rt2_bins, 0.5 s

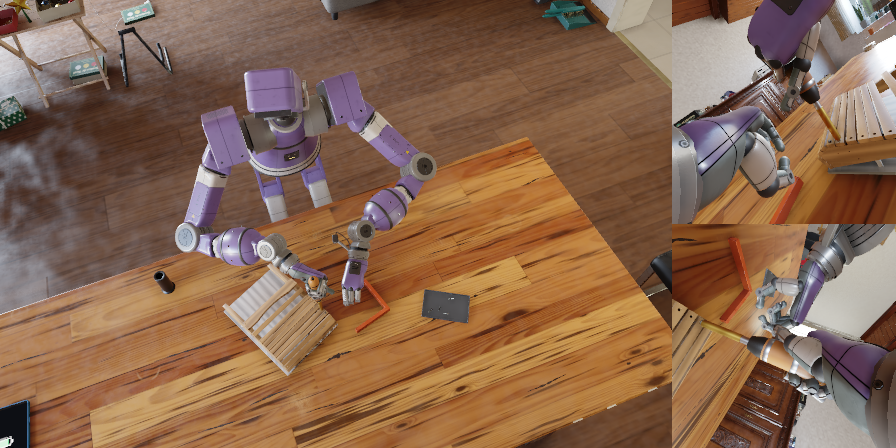R 583 -91 964, 92 -17 -36, 16 99 -4, 0, tips 66 96 79, 21 31 75, 5 28 62, -11 27 54. L 556 7 866, 40 -23 -89, -77 44 -46, 3, tips 17 -34 107, 18 -60 107, 6 -43 74, -10 -40 66. Base. Camera 1222 -160 2397, -52 12 -84, 34 94 -7

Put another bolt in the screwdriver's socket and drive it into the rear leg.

0 127 128 138 128 128 128 255 128 128 128 128 128 128 128 128 128 128 128 128 128 128 128 128 128 128 248 128 128 128 128 128 128 128 128 128 128 128 128 128 128 128
